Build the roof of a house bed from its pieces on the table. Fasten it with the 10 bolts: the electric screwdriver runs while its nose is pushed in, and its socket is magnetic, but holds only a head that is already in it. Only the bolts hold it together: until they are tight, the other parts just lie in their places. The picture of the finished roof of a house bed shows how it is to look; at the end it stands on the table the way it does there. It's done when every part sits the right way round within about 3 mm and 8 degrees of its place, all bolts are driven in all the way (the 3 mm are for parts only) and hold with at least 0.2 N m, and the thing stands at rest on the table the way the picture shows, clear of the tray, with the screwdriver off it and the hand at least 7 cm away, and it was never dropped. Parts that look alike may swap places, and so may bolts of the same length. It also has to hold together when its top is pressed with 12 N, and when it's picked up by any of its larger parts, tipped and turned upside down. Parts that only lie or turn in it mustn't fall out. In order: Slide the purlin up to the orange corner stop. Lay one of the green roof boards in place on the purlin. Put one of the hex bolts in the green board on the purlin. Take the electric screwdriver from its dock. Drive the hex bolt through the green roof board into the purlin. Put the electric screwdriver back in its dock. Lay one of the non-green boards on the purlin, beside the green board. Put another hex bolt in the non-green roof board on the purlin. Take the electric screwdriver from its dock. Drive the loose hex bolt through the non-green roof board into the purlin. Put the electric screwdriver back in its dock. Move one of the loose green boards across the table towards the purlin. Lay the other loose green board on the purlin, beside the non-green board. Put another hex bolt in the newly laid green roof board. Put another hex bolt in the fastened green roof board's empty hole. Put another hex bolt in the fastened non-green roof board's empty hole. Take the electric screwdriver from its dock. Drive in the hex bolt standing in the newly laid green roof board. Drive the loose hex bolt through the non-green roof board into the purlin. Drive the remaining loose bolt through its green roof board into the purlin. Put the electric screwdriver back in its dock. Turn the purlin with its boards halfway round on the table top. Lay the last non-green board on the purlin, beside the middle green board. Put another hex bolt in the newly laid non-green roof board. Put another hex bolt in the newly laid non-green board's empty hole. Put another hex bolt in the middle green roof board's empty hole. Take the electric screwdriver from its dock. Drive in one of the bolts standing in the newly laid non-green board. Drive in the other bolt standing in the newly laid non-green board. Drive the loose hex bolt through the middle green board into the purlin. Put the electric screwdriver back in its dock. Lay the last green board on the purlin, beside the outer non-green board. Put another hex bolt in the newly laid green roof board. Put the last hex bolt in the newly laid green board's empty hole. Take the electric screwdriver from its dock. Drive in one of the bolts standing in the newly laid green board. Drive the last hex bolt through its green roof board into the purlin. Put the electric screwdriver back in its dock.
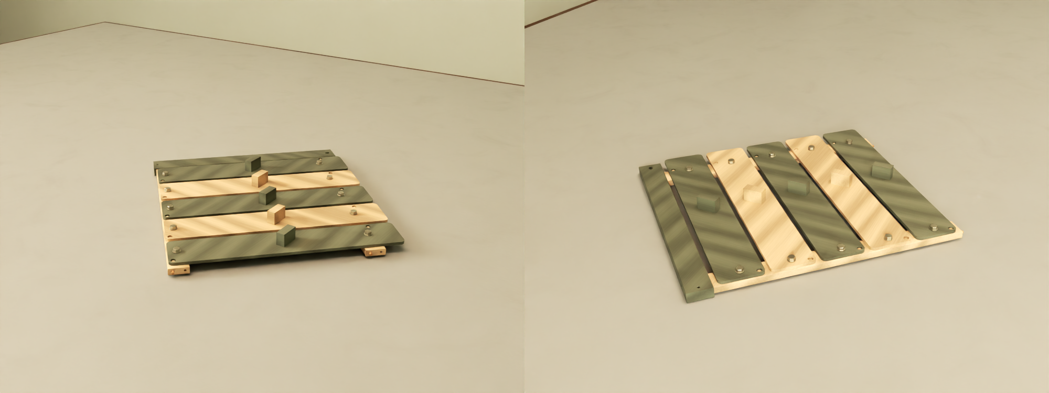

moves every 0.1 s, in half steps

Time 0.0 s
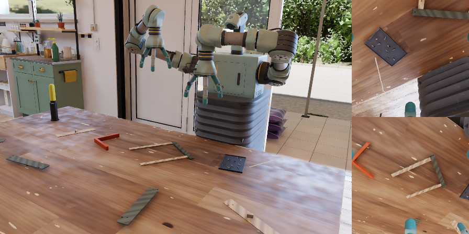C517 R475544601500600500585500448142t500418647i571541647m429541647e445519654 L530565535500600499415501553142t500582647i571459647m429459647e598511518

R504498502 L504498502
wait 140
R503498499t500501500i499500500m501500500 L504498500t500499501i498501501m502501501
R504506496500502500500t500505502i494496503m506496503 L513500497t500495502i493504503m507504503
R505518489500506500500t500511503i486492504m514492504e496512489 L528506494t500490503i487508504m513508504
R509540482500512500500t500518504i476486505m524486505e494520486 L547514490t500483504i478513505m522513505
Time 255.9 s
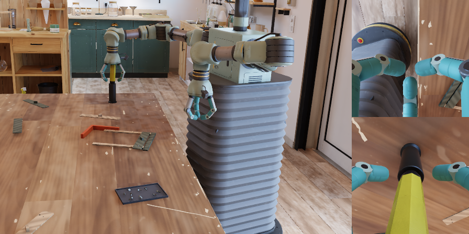C517 R417627826499600500517500401062t500461641i534519641m466520641e485561841 L524616622501600500421500439015t500515633i513492633m487492633e582546584

Rt500499501
Rt500498501
Rt500501498
Rt500500499
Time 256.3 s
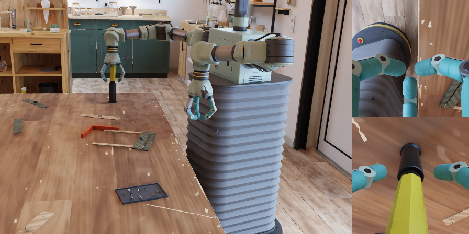C517 R417627826499600500517500401064t500459642i535520642m466520642e485561841 L524616623501600500421500439015t500515633i513492633m487492633e582546584

hold
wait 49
R502492499
R504486499
R504472499
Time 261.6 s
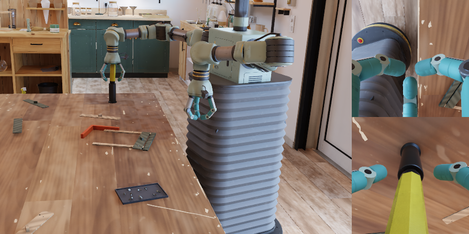C517 R417626826499600500517500401064t500460642i535520642m466520642e485561841 L524616623501600500421500439015t500515633i513492633m487492633e582546584

R503456501
R501438502
R503428501
R504422500
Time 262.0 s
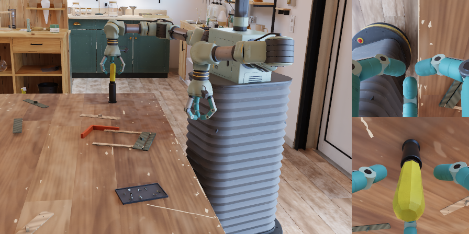C517 R417617826499600499517500401064t500460642i535520642m466520642e486558841 L524616623501600500421500439015t500515633i513492633m487492633e582546584

R504420500
R505424496
R504430490
R508450476502504499500
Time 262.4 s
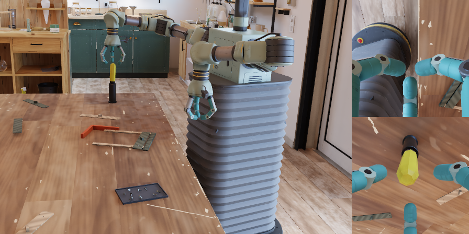C517 R417602825499600499517500401064t500460642i535520642m466520642e486554841 L524616623501600500421500439015t500515633i513492633m487492633e582546584

R511474457502508499500
R514504437502510499500t500501500i499500500
R515528419499512498500
R517544407499516498500
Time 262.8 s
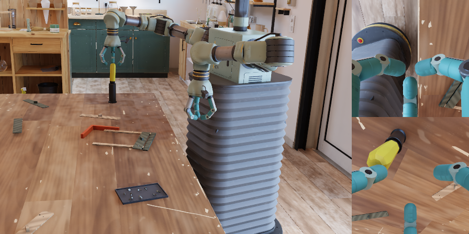C517 R419602815499600500511501401063t500460642i534520642m466520642e484554839 L524616622500600500421500439015t500515633i513492633m487492633e582546584

R517552401499516498500
R518554398498516501500t500501499i500499499m501500499e473506476
R518552398498516501500
R520552399498518501500
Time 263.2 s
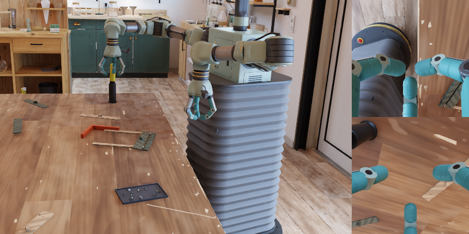C517 R422614794500600500499500400061t500462641i534519641m467520641e480555835 L524615622501600500421500439015t500515633i513492633m487492633e582546584

R520554399500516500500
R520554399500516500500t500500499i499500499m500500499
R519554400498516501500
R516552405498516501500
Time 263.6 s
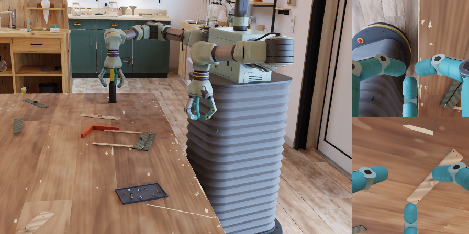C517 R425624777500600501490501401061t500462640i533519640m467519640e473559828 L524616622501600500421500439015t500515633i513492633m487492633e582546584

R515548414498514501500
R512538433500512500500
R512524454500508500500
R508512476
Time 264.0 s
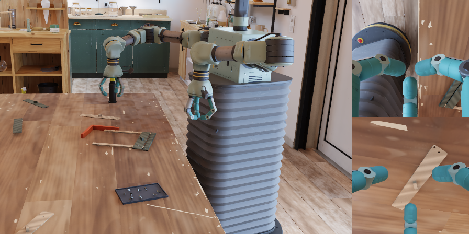C517 R427632762500600501481501402060t500462640i533519640m467520640e467562820 L524616622501600500421500439015t500515633i513492633m487492633e582546584

R504504490498502501500
hold
hold
hold
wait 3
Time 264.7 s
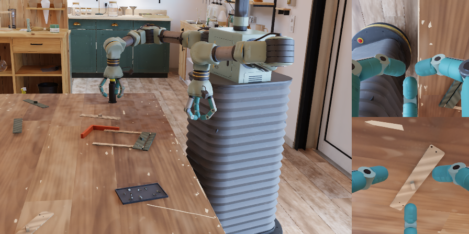C517 R427633762500600500481500402060t500462640i533519640m467520640e467563819 L524616622500600500421500439015t500515633i513492633m487492633e582546584

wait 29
R500498500500498500500t500502498i499500499m501499499
R494504496500496500500t500504500i495497499m505497499
R484516491500492500500t500508498i490494497m511494497
R470530484500486500500t500513496i483490493m517490493
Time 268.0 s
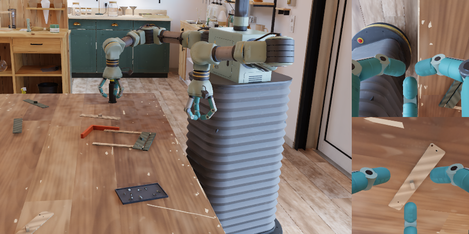C517 R426633761500600500483500402055t500465639i530518639m469518639e466563818 L524616622500600500421500439015t500515633i513492633m487492633e582546584

R454542477500480500500t500511495
R443554471500474500500t500511494i486492489m514491489
R441562470500474500500t500508492i491495490m509494490
R449566475501478502500t500509491i492495491m509495491
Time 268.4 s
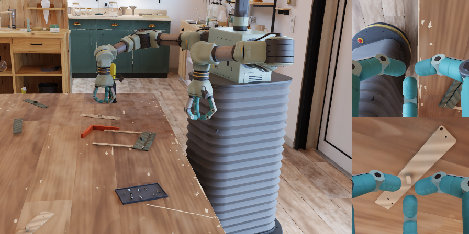C517 R417642757501600500496500400017t500479633i513507629m487507629e460568807 L524616622500600500421500439015t500515633i513492633m487492633e582546584

R463564482499484503500t500499501i507504505m493504505
R479556491499490503500t500498505i507504508m493505508
R492544497
R500530500
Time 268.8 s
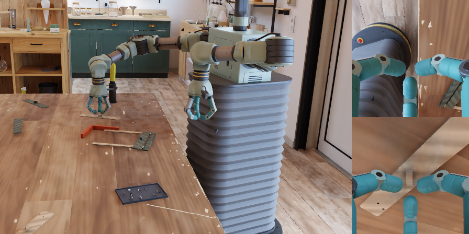C517 R410655754501600500506500400021t500481632i516509632m484509632e458575800 L524616622500600500421500439015t500515633i513492633m487492633e582546584

R501518502e497506488
hold
R503500501
R503498501
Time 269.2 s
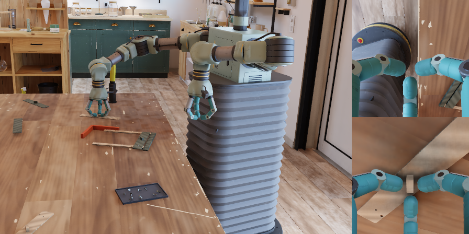C517 R410658754500600500506500400021t500481633i516509633m484510633e458575799 L524616622500600500421500439015t500515633i513492633m487492633e582545584

hold
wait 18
R503500501
hold
R503502501
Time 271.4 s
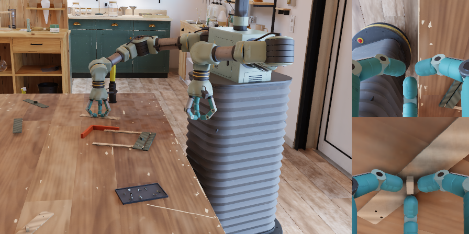C517 R410659754500600500506500400021t500481633i516509633m484510633e458576800 L524616622500600500421500439015t500515633i513492633m487492633e582545584

R503500501
hold
R503498503t500502500i499500500m501499500
Rt500506500i496497500m504497500
hold
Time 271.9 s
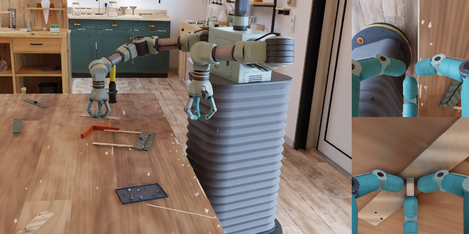C517 R410659754500600500506500400018t500483633i515509633m485509633e458576800 L524616622500600500421500439015t500515633i513492633m487492633e582545584

Rt500505500i496497500m504497500
Rt500505500i495498500m504497500
Rt500505500i495498500m505498500
Rt500499500i500500499m505498500
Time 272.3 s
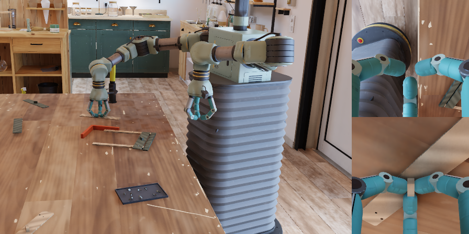C517 R410659754500600500506500400008t500489634i511507634m489506633e458576800 L524616622500600500421500439015t500515633i513492633m487492633e582545584

Rt500502498i498498497m502499498
hold
hold
Rt500502499i498498499m499500500
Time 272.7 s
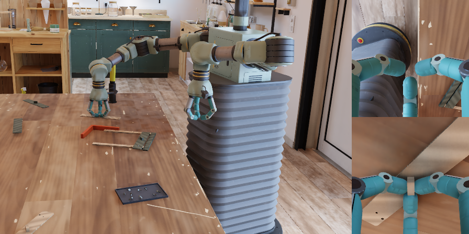C517 R410659754500600500506500400007t500488633i511507633m491505632e458576800 L524616622500600500421500439015t500515633i513492633m487492633e582545584

hold
hold
Rm501500500
hold
Rm501500499
Ri498497499
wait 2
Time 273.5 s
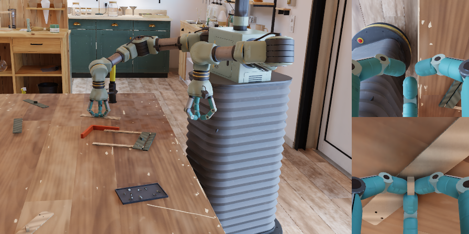C517 R410659754500600500506500400007t500488633i511507633m491505632e458576800 L524616622500600500421500439015t500515633i513492633m487492633e582545584

hold
R502494499
R503488501
R503478501t500502498
R503466501
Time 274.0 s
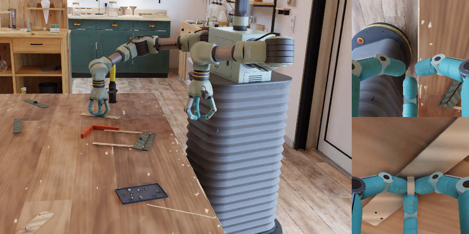C517 R410657754500600500506500400007t500488633i511507633m491505632e458575800 L524616622500600500421500439015t500515633i513492633m487492633e582545584

R503456497500498500500
R508452493500494500500
R517456478500486500500
R527466459500476500500
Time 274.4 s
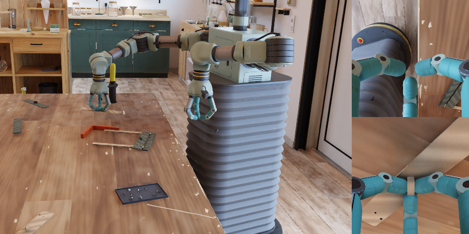C517 R411650753500600500510500400007t500488633i511507633m491505632e458570801 L524616622500600500421500439015t500515633i513492633m487492633e582545584

R538478438500464500500i498497498m500500501
R548490421500454500500
R554498410500446500500
R557500404500444500500m501499499
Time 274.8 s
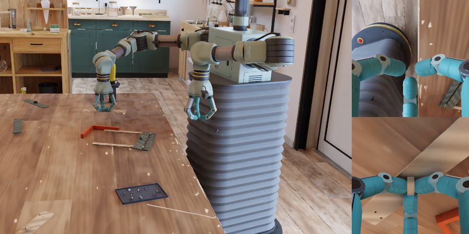C517 R419647739500600500537500407007t500488633i511507633m491506632e456569796 L524616622500600500421500439015t500515633i513492633m487492633e582545584

R559500404500444500500
R559498404500444500500
R560498403498442501500
R560498403498442501500
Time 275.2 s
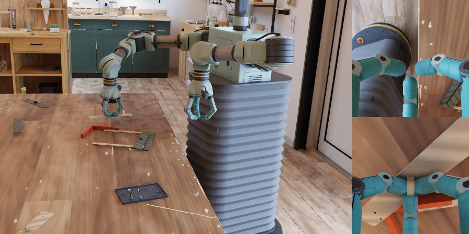C517 R429648723500600500565500424007t500488633i511507633m491505632e454569784 L524616622501600500421500439015t500515633i513492633m487492633e582545584

R563500404498444501500
R562500402500444500500
R562502402500444500500
R560502403500444500500
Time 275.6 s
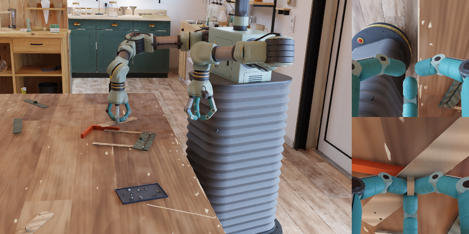C517 R440648704500600500588500453007t500488633i511507633m491505632e453569768 L524616622500600500421500439015t500515633i513492633m487492633e582545584

R561502405498444501500
R561500405498444501500
R559502410498446501500
R554506418500450500500
